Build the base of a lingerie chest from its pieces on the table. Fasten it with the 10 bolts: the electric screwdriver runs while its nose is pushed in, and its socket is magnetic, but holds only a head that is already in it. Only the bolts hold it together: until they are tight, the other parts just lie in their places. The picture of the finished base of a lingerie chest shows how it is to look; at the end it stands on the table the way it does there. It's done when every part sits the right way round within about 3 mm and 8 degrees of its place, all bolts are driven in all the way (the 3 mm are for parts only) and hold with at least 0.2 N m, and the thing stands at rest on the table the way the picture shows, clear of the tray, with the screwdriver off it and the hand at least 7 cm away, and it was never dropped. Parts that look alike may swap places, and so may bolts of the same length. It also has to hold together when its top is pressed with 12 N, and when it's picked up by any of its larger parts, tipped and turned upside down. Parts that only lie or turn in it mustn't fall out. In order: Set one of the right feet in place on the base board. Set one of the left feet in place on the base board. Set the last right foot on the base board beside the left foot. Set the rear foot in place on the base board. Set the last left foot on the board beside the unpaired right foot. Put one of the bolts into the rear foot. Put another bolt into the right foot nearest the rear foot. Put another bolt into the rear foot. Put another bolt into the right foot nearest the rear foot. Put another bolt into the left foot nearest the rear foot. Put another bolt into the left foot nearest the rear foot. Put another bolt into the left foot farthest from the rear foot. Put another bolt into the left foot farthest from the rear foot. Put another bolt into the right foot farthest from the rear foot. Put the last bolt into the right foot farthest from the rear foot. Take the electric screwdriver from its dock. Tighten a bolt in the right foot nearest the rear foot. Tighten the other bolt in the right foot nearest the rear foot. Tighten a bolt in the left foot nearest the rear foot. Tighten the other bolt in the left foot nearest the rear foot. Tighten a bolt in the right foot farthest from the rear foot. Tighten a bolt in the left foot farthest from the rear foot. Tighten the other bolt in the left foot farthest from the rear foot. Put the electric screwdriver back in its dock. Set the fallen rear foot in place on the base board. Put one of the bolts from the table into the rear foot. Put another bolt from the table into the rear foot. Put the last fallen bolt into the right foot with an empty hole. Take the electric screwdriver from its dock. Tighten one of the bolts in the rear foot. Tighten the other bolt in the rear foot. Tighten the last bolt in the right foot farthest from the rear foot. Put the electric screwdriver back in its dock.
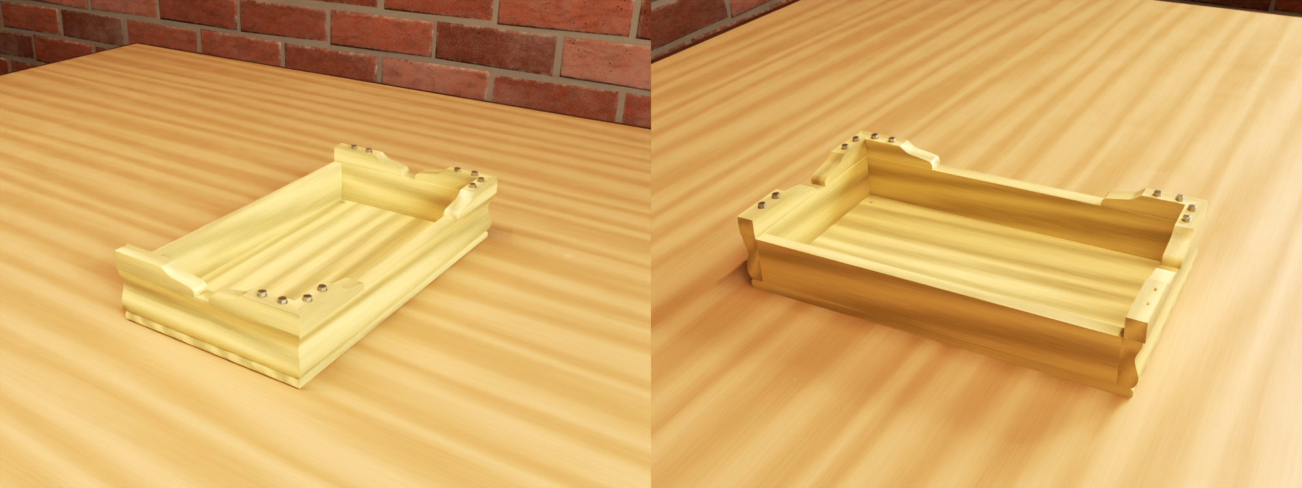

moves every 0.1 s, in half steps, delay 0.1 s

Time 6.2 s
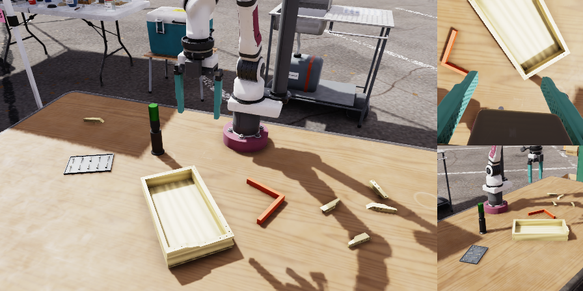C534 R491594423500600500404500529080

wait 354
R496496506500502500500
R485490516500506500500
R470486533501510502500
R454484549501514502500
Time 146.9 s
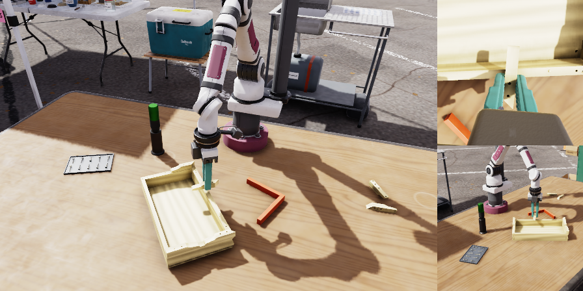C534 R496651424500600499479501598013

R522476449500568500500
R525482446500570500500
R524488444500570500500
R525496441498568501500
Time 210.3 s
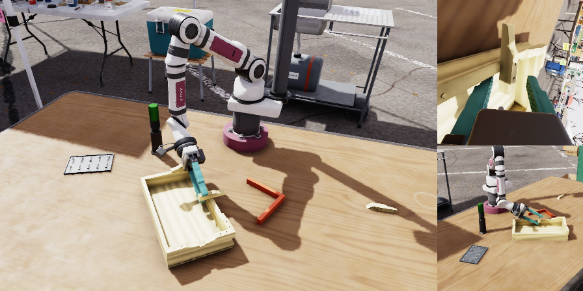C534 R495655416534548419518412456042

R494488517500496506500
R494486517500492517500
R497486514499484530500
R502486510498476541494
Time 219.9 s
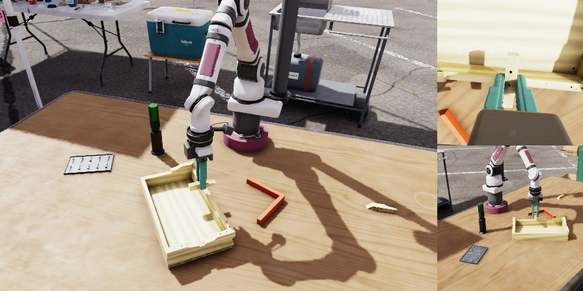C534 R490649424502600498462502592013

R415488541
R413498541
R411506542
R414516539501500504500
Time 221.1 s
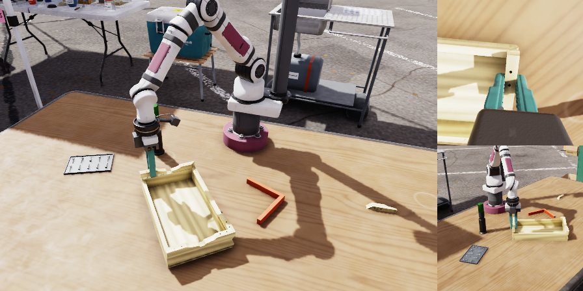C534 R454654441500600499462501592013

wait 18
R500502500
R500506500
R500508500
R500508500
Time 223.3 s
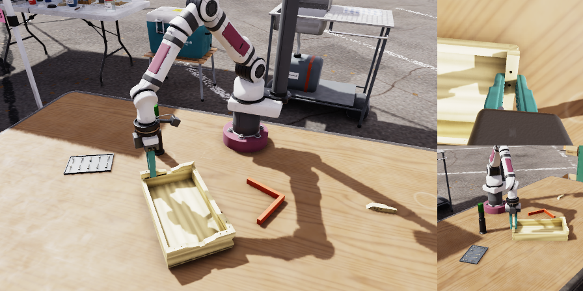C534 R454655441500600499462501592013

R500508500
R500506500
R498506501
R499508503
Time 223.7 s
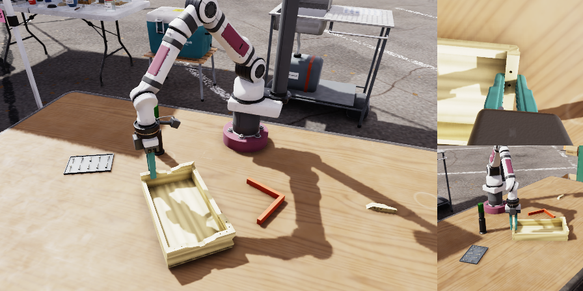C534 R454656441501600499462501592013

hold
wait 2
R499508503501498502500
hold
hold
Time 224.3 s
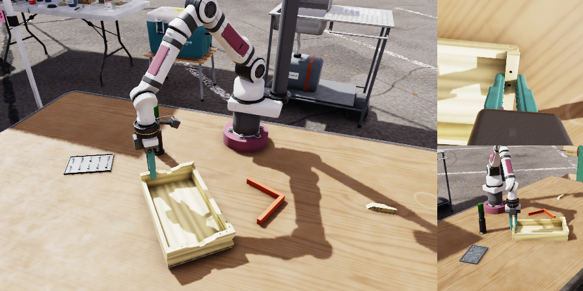C534 R454656441501600499462501592013

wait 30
R500508500
hold
hold
hold
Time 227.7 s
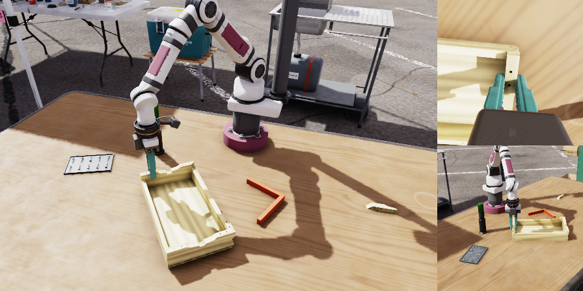C534 R454656441500600499461501592013

hold
R501504502
R501498502499502503500
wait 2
R500502500
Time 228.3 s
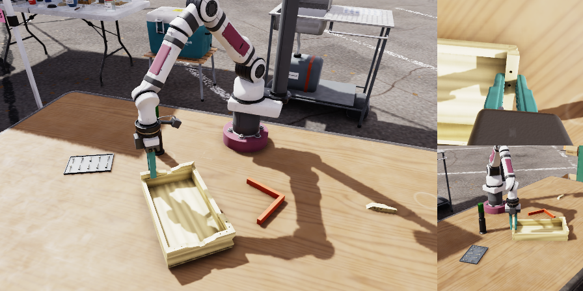C534 R454656441499600499462501592013

R500504500
R500506500
R503508501
hold
hold
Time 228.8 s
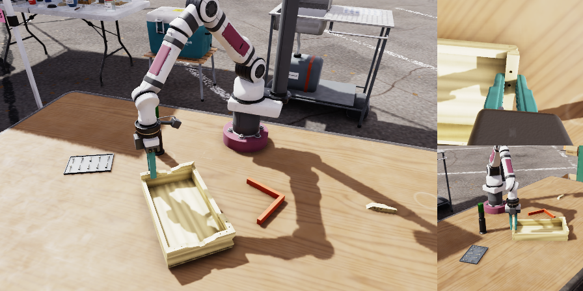C534 R454656441499600499462501592013

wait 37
R500504500
R500500500499498503500
R500498500
hold
R500500500
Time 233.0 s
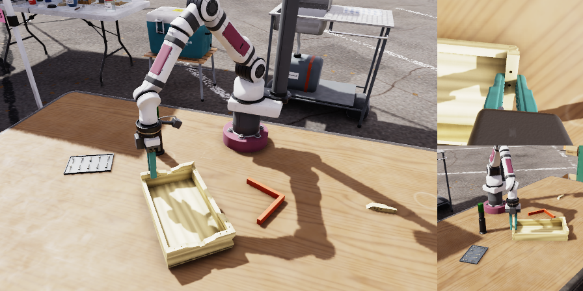C534 R455656441498600498461501592013

R500502500
R500504500
R500506500
R500508500
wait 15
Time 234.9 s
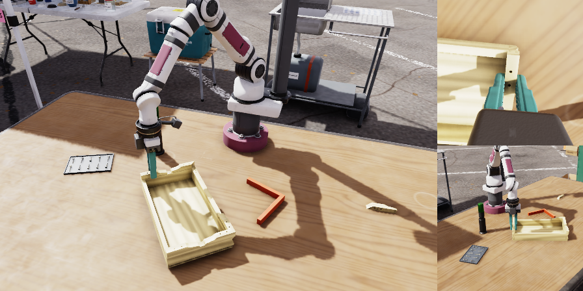C534 R455656441498600498461501592013

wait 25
R500506500500500500514
R500506500500500500511
hold
R500504500
hold
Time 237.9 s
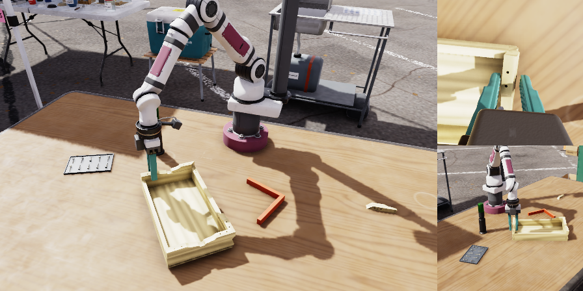C534 R455657441498600498461501592024

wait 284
R500498500499500498500
R502496499501502497500
R502496499503502497500
R502496499
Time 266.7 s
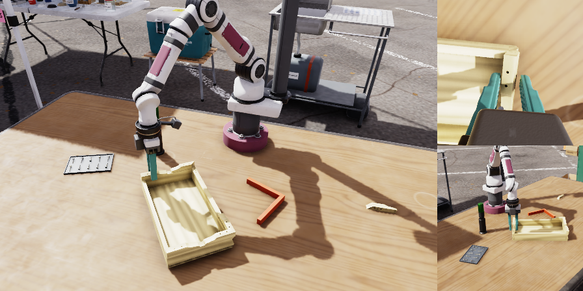C534 R455656441499600498462501592024

R500498500
hold
R500500500499500498476
hold
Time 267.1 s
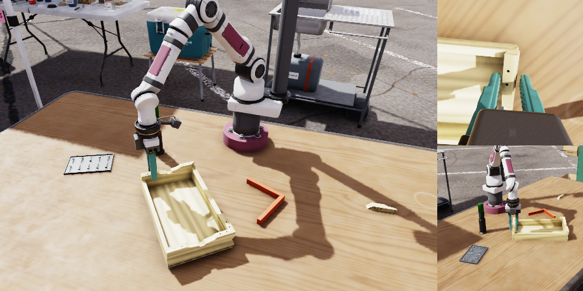C534 R455656441500600499462500592024

hold
hold
hold
R500498500
R500496500
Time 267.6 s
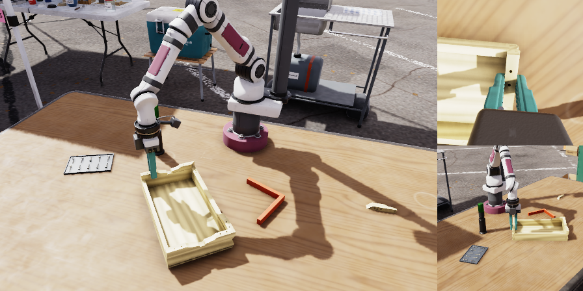C534 R455656441501600499462501592013

hold
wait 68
R498500501
R497502503501500502500
hold
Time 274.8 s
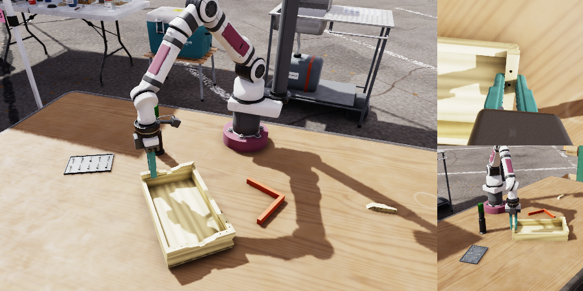C534 R455655441501600499462501592013

R499504503499500503500
hold
R501504502
R500506500
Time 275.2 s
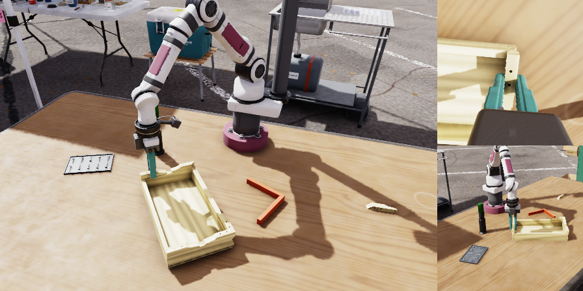C534 R454656442499600499462501592013

R500506500
R500506500
hold
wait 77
R500506500500500500514
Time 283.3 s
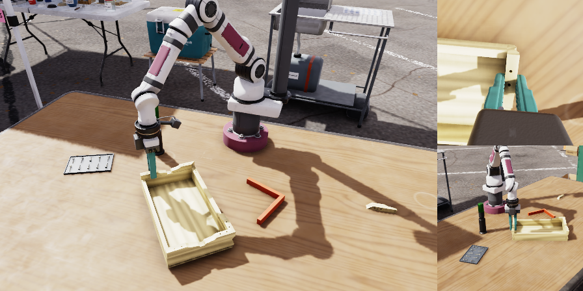C534 R454656442499600499462501592013

R500506500500500500511
hold
hold
hold
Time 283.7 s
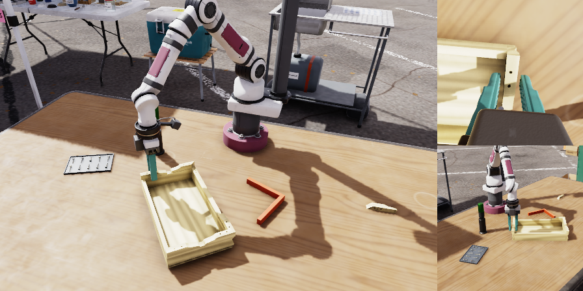C534 R454657442500600499462501592024

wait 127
R500496500
R500492500
R500484500
R502476499500498500500
